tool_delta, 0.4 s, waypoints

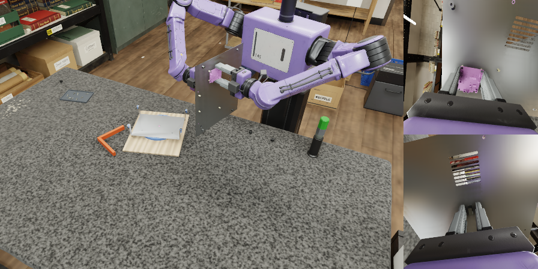R 64 642 1027, 73 -1 -69, -1 -100 1, 24. L 72 560 997, -73 -1 69, 0 100 1, 48. Base. Camera 919, 1 65 76, 100 -1 0

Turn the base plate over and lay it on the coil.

R500500501500500500476 L500499500501500500490 B500500500
